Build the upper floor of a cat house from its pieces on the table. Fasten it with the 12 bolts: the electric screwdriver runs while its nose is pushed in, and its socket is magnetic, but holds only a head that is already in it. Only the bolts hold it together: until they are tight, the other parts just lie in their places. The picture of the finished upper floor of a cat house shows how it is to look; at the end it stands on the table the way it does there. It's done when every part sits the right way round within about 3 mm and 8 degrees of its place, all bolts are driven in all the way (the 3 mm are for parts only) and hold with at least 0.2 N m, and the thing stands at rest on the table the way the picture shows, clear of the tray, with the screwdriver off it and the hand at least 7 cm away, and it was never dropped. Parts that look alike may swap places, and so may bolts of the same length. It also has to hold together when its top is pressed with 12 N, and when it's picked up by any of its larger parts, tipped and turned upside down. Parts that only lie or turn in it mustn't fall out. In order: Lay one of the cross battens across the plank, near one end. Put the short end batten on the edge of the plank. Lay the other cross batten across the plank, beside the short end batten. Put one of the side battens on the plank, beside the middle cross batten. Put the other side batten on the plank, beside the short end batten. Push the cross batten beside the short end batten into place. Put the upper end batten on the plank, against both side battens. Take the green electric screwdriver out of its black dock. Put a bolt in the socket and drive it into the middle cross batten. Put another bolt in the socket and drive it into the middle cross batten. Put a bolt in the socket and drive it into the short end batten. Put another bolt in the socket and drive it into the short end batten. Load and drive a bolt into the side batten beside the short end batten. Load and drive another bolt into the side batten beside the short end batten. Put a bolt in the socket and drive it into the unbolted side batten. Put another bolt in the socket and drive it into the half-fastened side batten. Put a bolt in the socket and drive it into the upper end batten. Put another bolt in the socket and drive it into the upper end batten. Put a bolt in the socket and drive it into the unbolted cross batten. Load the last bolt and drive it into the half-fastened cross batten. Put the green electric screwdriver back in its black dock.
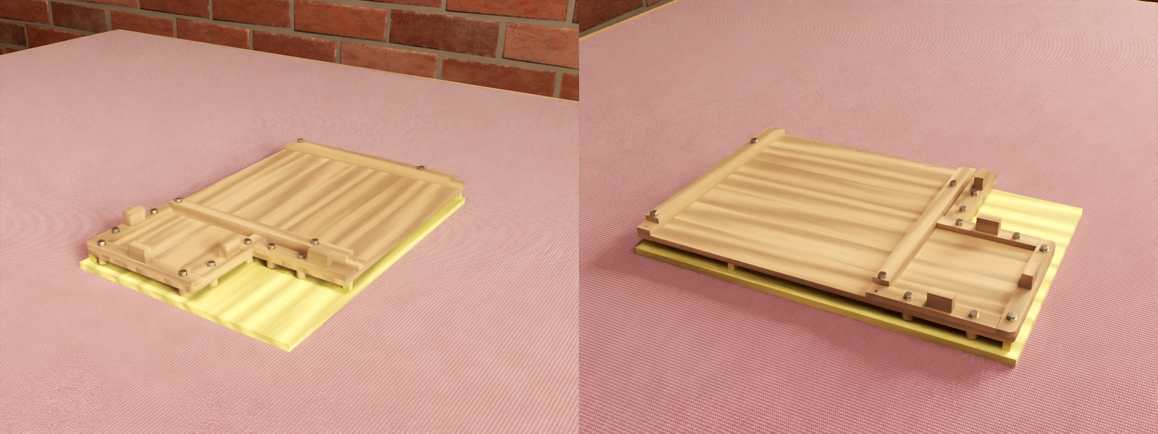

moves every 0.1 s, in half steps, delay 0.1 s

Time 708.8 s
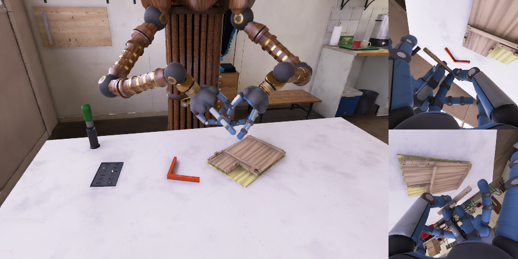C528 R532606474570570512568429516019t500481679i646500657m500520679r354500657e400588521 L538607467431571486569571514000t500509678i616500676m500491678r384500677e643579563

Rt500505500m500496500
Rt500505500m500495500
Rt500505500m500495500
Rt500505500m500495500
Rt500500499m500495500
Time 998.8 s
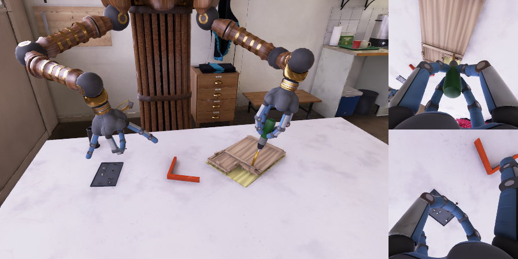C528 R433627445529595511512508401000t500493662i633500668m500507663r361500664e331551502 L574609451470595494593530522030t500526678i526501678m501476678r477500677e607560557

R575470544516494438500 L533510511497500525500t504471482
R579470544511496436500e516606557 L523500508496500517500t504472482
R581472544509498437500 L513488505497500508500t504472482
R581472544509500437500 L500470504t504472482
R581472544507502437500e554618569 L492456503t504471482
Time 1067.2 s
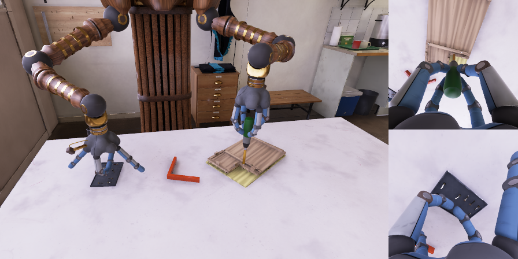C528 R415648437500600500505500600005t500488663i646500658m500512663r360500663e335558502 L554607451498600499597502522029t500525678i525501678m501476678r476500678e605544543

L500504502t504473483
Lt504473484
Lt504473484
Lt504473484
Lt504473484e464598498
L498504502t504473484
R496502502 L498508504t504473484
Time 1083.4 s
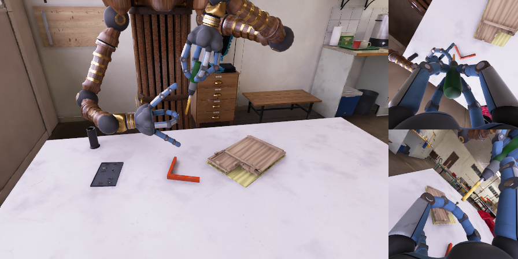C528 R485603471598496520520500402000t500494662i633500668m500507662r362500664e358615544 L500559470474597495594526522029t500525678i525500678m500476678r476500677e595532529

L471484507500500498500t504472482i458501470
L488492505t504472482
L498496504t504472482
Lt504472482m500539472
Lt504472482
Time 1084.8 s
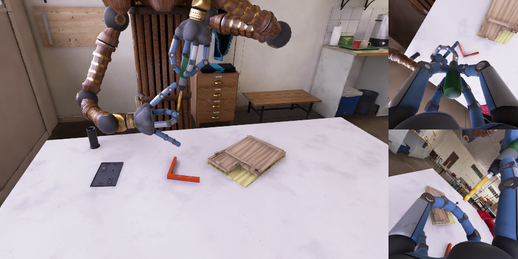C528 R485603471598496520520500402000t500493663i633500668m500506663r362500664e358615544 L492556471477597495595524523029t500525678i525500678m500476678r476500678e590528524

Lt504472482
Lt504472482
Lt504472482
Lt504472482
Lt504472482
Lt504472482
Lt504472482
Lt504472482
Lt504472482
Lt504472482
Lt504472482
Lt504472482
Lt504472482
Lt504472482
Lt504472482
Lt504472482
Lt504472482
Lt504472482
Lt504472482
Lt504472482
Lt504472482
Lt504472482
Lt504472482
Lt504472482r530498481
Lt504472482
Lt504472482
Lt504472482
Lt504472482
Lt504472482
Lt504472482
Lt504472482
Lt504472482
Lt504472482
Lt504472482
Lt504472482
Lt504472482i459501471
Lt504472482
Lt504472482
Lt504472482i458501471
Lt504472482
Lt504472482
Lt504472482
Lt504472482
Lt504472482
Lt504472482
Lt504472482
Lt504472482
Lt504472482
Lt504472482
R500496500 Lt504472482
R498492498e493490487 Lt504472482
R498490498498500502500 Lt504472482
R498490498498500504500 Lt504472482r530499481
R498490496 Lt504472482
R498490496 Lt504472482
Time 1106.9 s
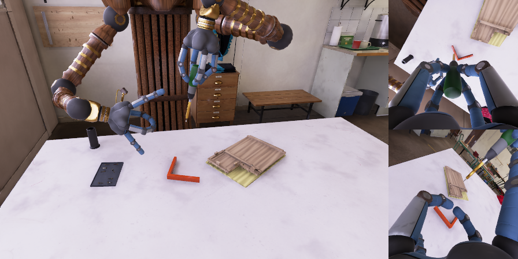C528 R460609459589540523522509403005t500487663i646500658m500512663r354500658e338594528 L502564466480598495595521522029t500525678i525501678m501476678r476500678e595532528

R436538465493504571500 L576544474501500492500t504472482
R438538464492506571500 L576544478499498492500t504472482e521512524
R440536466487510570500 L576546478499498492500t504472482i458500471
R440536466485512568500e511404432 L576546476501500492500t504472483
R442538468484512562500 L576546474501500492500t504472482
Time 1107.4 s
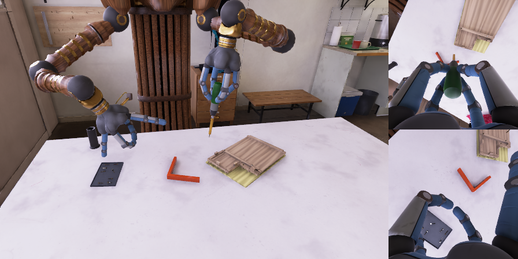C528 R441623448545588516508514401005t500487663i646500658m500512663r354500658e333568508 L524578458487599496596514523029t500525678i525501678m501476678r476500678e601536536

R446544468483512552500 L578546474501500492500t504472482
R446556468486508540500 L578546474501500492500t504472482
R442562466489506529500e520488480 L577544472501500492500t504472482e505504506
R444564468494504517500 L569540472501500494500t504472483
R451560471497500506500 L558534478501500494500t504472482
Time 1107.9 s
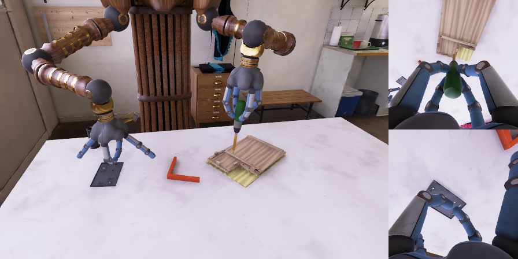C528 R423637437503600501494501400005t500487663i646500658m500512663r354500658e337555498 L546592450493600499597507523029t500525678i525501678m501476678r476500678e604539540

R464546480 L541526486t504472482
R477528488 L527520491498500496500t504472482
R488514497 L521518494t504472482
R496504500 L518514496t504472482
L512510499t504472482
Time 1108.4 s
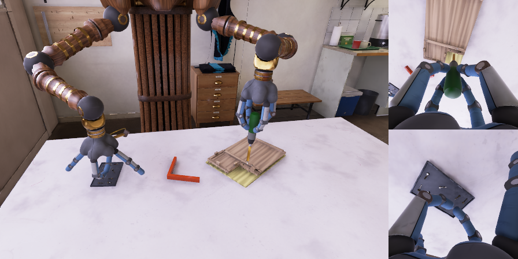C528 R414648432500600500494500400005t500487663i646500658m500512663r354500658e337558500 L557600446496600500597504523029t500525678i525501678m501476678r476500678e604541541

L506506501t504472482m500540471
L502500502t504472482e497496494
Lt504472482
Lt504472482r530499481
Lt504472482
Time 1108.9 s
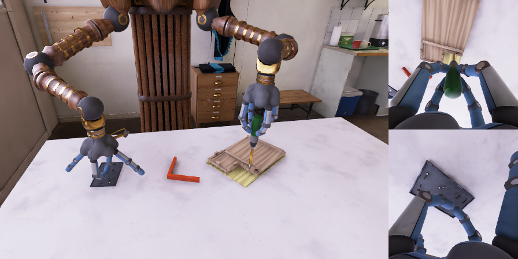C528 R414649431500600500494500400005t500487663i646500658m500512663r354500658e337559500 L559603445497600499597503523029t500525678i525501678m500476678r476500678e604542541

Lt504472482
Lt504472482
Lt504472482
Lt504472482
Lt504472482
Lt504472482i459499471
Lt504472482
Lt504472482
Lt504472482i458500470
Lt504472482
Lt504472483i458500471
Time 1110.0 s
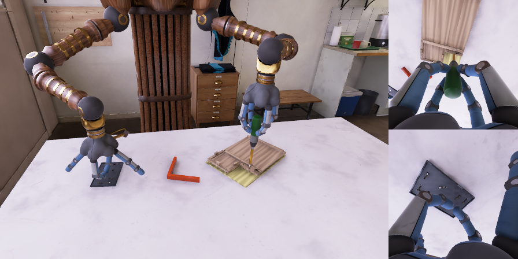C528 R414649431500600500494500400005t500487663i646500658m500512663r354500658e337559500 L559603445497600499597503523029t500525678i525500678m500476678r476500678e604542541

Lt504472482i459500471
Lt504472482
Lt504472482
Lt504472483
Lt504472483
Lt504472482
Lt504472482
Lt504472482
Lt504472483
Lt504472483
Lt504472483
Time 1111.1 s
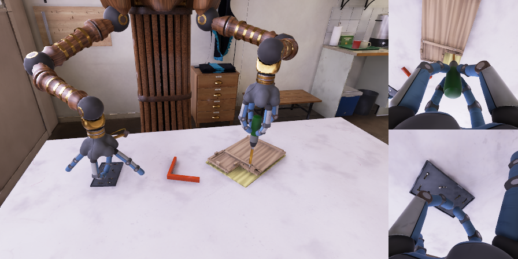C528 R414649431500600500494500400005t500487663i646500658m500512663r354500658e337559500 L559603445497600499597503523029t500525678i525500678m500476678r476500678e604542541

Lt504472482
Lt504472482
Lt504472483
Lt504472483
Lt504472483
Lt504472482
Lt504472482
Lt504472482r531500481
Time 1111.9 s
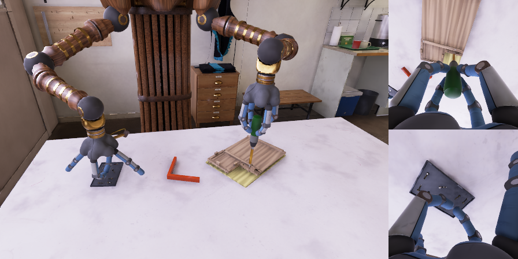C528 R414649431500600500494500400005t500487663i646500658m500512663r354500658e337559500 L559603445497600499597503523029t500525678i525500678m500476678r476500678e604542541

Lt504472483
Lt504472483
Lt504472482r531499481
Lt504472482
Lt504472482
Lt504472482
Lt504472482
Lt504472483
Lt504472483
Lt504472482
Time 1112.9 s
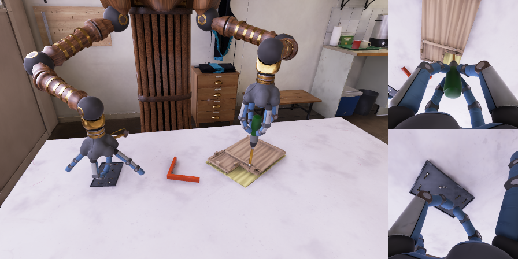C528 R414649431500600500494500400005t500487663i646500658m500512663r354500658e337559500 L559603445497600499597503523029t500525678i525500678m500476678r476500678e604542541

Lt504472482
Lt504472482
Lt504472483
Lt504472483
Lt504472483
Lt504472483
Lt504472483
Lt504472483
Lt504472482
Lt504472483
Lt504472483
Lt504472483
Lt504472483m501540471
Lt504472483
Lt504472483
Lt504472483i459499472
Lt504472483
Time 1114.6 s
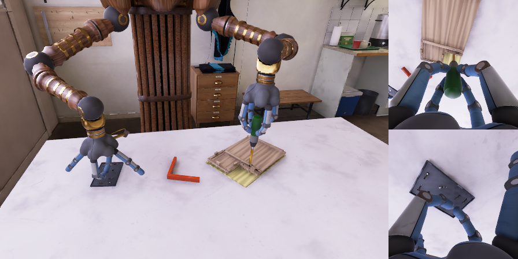C528 R414649431500600500494500400005t500487663i646500658m500512663r354500658e337559500 L559603445497600499597503523029t500525678i525501678m500476678r476500678e604542541

Lt504472483
Lt504472483
Lt504472483
Lt504472483
Lt504472483
Lt504472483
Lt504472483
Lt504472483
Lt504472483
Lt504472483
Lt504472483
Lt504472483
Lt504472483
Lt504472483
Lt504472483
Lt504472483
Lt504472483
Lt504472483
Lt504472483
Lt504472483
Lt504472483
Lt504472483
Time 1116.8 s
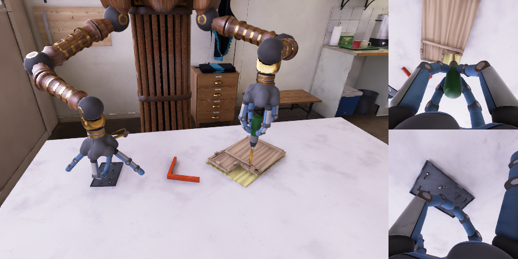C528 R414649431500600500494500400005t500487663i646500658m500512663r354500658e337559500 L559603445497600499597503523029t500525678i525500678m500476678r476500678e604542541

Lt504472483
Lt504472483
Lt504472483
Lt504472483
Lt504472483
Lt504472483
Lt504472483
Lt504472483
Lt504472483
Lt504472483
Lt504472483
Lt504472483
Lt504472482r531499480
Lt504472482
Lt504472483
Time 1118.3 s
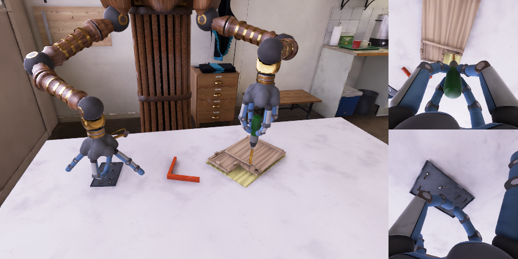C528 R414649431500600500494500400005t500487663i646500658m500512663r354500658e337559500 L559603445497600499597503523029t500525678i525500678m500476678r476500678e604542541

Lt504472483
Lt504472483
Lt504472482
Lt504472482
Lt504472482
Lt504472482
Lt504472482
Lt504472482
Lt504472482
Lt504472482
Lt504472482
Lt504472483
Lt504472483
Lt504472482
Lt504472482
Lt504472482
Lt504472483
Lt504472483
Lt504472482
Lt504472482
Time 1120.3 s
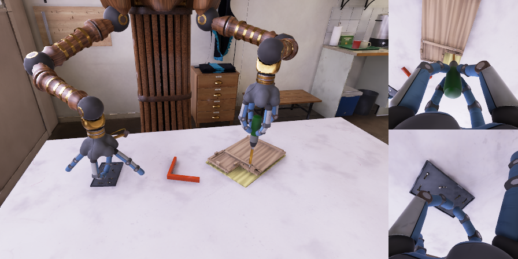C528 R414649431500600500494500400005t500487663i646500658m500512663r354500658e337559500 L559603445497600499597503523029t500525678i525500678m500476678r476500678e604542541

Lt504472483
Lt504472483
Lt504472483
Lt504472482
Lt504472482
Lt504472483
Lt504472483
Lt504472483
L500498504t504472482
L500502504t504472482
L500504504t504472483
L500502502t504472483
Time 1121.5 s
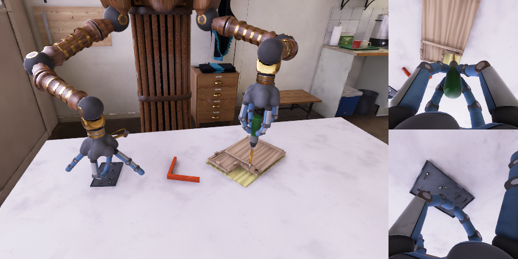C528 R414649431500600500494500400005t500487663i646500658m500512663r354500658e337559500 L559603445497600499597503523029t500525678i525500678m500476678r476500678e604542541

L500502502t504472483
L500502504t504472483
L500504504t504472483
L498504502t504472483
Lt504472482m500540471
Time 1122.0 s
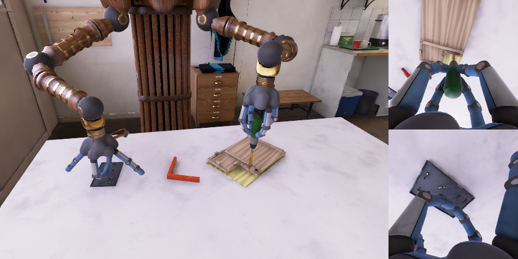C528 R414649431500600500494500400005t500487663i646500658m500512663r354500658e337559500 L560605445497600499597503523029t500525678i525500678m500476678r476500678e604543542

Lt504472483i460499473
Lt504472483
Lt504472483i459499472
Lt504472483
Lt504472482
Lt504472482
Lt504472482
Lt504473483
Lt504473483
Lt504473483
Lt504473483
Lt504473483
Lt504473483
Lt504473483r532499480
Lt504473483
Lt504473483
Lt504473483
Lt504473483
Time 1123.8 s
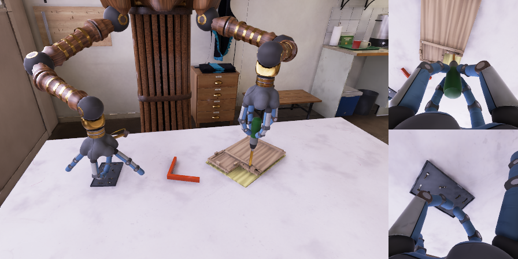C528 R414649431500600500494500400005t500487663i646500658m500512663r354500658e337559500 L559605445497600499597503523029t500525678i525500678m500476678r476500678e604543542

Lt504473483
Lt504473483
Lt504473483
Lt504473483
Lt504473483
Lt504473483
Lt504473483
Lt504473483
Lt504473483
Lt504473483
Lt504473483
Lt504473483m501540471
Lt504473483
Lt504473483i460500473
Lt504473483
Lt504473483
Lt504473483
Lt504473483
Lt504473483
Lt504473483
Lt504473483
Lt504473483
Lt504473483
Lt504473483
Lt504473483i460499473
Lt504473483
Lt504473483
Lt504473483
Lt504473483
Lt504473483
Lt504473483
Lt504473483
Lt504473483m500540471
Lt504473483
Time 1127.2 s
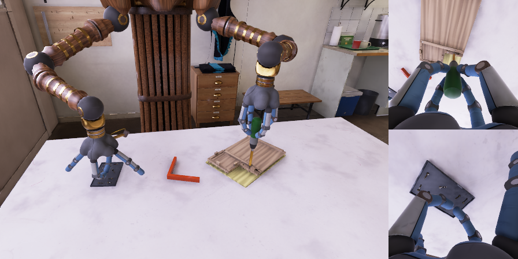C528 R414649431500600500494500400005t500487663i646500658m500512663r354500658e337559500 L559605445497600499597503523029t500525678i525500678m500476678r476500678e604543542

Lt504473483
Lt504473483
Lt504473483
Lt504473483
Lt504473483
Lt504473483
Lt504473483
Lt504473483
Lt504473483
Lt504473483
Lt504473483
Lt504473483
Lt504473483
Lt504473483
Lt504473483
Lt504473483
Lt504473483
Lt504473483
Lt504473483r532500479
Lt504473483
Lt504473483
Lt504473483
Lt504473483
Lt504473483
Lt504473483
Lt504473483
Lt504473483
Lt504473483
Lt504473483
Lt504473483
Lt504473483
Lt504473483
Lt504473483
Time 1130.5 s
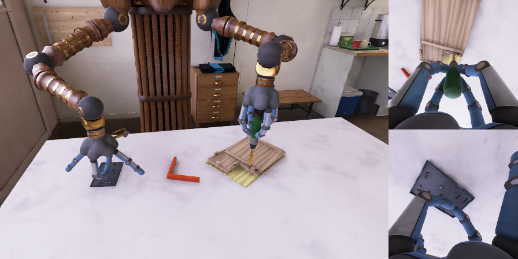C528 R414649431500600500494500400005t500487663i646500658m500512663r354500658e337559500 L559605445497600499597503523029t500525678i525500678m500476678r476500678e604543542

Lt504473483
Lt504473483
Lt504473483
Lt504473483
Lt504473483
Lt504473483
Lt504473483
Lt504473483
Lt504473483
Lt504473483
L498500502t504473483
L496498502t504473483
Lt504473483i459499472
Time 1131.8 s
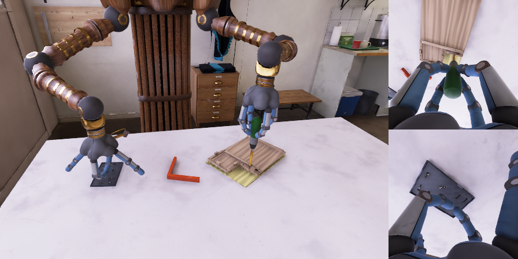C528 R414649431500600500494500400005t500487663i646500658m500512663r354500658e337559500 L559605445497600499597503523029t500525678i525500678m500476678r476500678e604543542

L498496502t504473483
Lt504473483
Lt504473483r532499479
L500496502t504473483
L500498500t504473483
L500500502t504473483
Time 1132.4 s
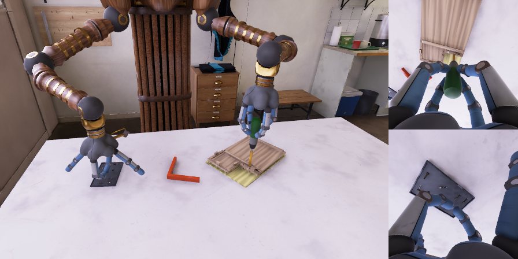C528 R414649431500600500494500400005t500487663i646500658m500512663r354500658e337559500 L559605445497600499597503523029t500525678i525500678m500476678r476500678e604543541

L500502502t504473483
Lt504473483i460499473
Lt504473483i459499472
Lt504473483
Lt504473483
Lt504473483
Lt504473483
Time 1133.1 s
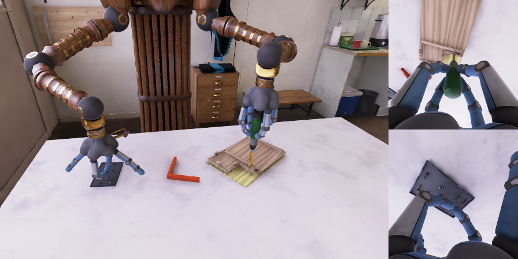C528 R414649431500600500494500400005t500487663i646500658m500512663r354500658e337559500 L559606445497600499597503523029t500525678i525500678m500476678r476500678e604544541

Lt504473483
Lt504473483
Lt504473483
Lt504473483
Lt504473483
Lt504473483
Lt504473483
Lt504473483
Lt504473483
Lt504473483
Lt504473483
Lt504473483
Lt504473483
Lt504473483
Lt504473483
Lt504473483
Lt504473483
Lt504473483
Lt504473483
Lt504473483
Lt504473483
Lt504473483
Lt504473483
Lt504473483
Lt504473483
Lt504473483
Lt504473483
Lt504473483
Lt504473483
Lt504473483
Lt504473483
Lt504473483i459500472
Lt504473483
Lt504473483
Lt504473483i460499473m501540471
Lt504473483
Lt504473483
Lt504473483
Lt504473483
Lt504473483
Lt504473483
Lt504473483
Lt504473483
Lt504473483
Lt504473483
Lt504473483
Lt504473483
Lt504473483
Lt504473483
Lt504473483
Lt504473483
Lt504473483
Lt504473483
Lt504473483
Lt504473483
Lt504473483
Lt504473483
Lt504473483
Lt504473483
Lt504473483
Lt504473483
Lt504473483
Lt504473483
Lt504473483
Lt504473483
Lt504473483
Lt504473483
Lt504473483
Lt504473484
Lt504473484
Lt504473483
Lt504473483
Lt504473483
Lt504473483
Lt504473483m500540471
Lt504473483
Lt504473483
Lt504473483i459499472
Lt504473483
Lt504473483
Lt504473484i460499473
Lt504473484
Lt504473483i459499472
Lt504473483
Lt504473483
Lt504473484i460499473
Lt504473484
Lt504473483i459499472
Lt504473483
Lt504473483
Lt504473483i460499473
L500498502t504473483
L500504502t504473483
L498508504t504473483i459499472
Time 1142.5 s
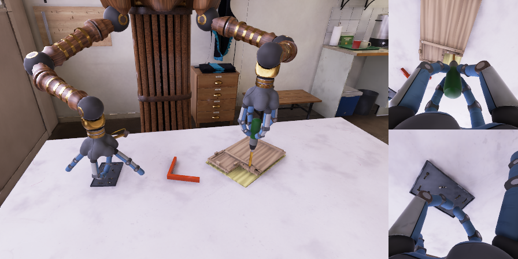C528 R414649431500600500494500400005t500487663i646500658m500512663r354500658e337559500 L559606445497600499597503523029t500525678i525500678m500476678r476500678e604544541

L498508504t504473483
L500508502t504473483
L500510502t504473483i460499473
Lt504473484r533500479
Lt504473484
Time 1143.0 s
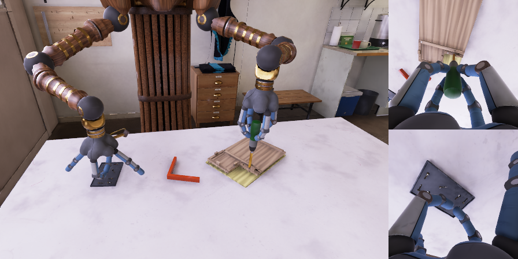C528 R414648432500600500494500400005t500487663i646500658m500512663r354500658e337559500 L559608445497600499597503523029t500525678i525500678m500476678r476500678e603545542

L500506502t504473483
Lt504473483
L498508502t504473484
Lt504473484
L500506504t504473484
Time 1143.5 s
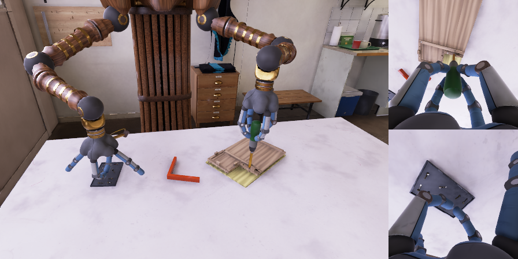C528 R414649431500600500494500400005t500487663i646500658m500512663r354500658e337559500 L559608445497600499597503523029t500525678i525500678m500476678r476500678e603545541

Lt504473484
Lt504473484
Lt504473483
Lt504473483
Lt504473483e462592498
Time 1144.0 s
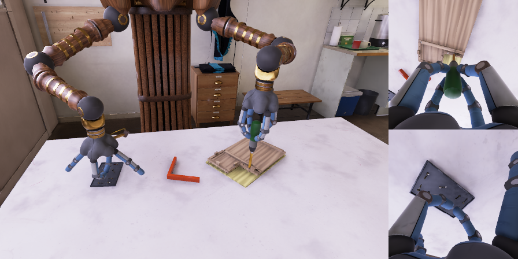C528 R414649431500600500494500400005t500487663i646500658m500512663r354500658e337559500 L559608445497600499597503523029t500525678i525500678m500476678r476500678e603545542

R502500502 L500506502t504473483
R506506501 Lt504473483
R508510503 Lt504473484
R510514503 Lt504473484
R510514503e515502490 Lt504473484
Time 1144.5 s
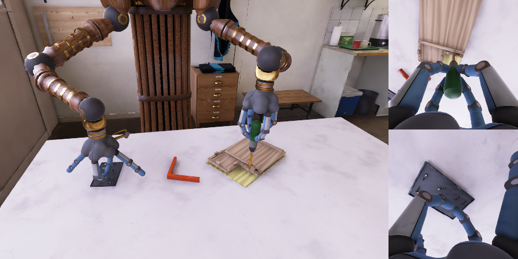C528 R415650431500600500494500400005t500487663i646500658m500512663r354500658e338560500 L559609445497600499597504523029t500525678i525500678m500476678r476500678e599556542

R506514501 L498508502t504473484
R502512500 Lt504473484
R500510502 Lt504473483
R498506502 Lt504473483r533499479
R498504502 Lt504473483
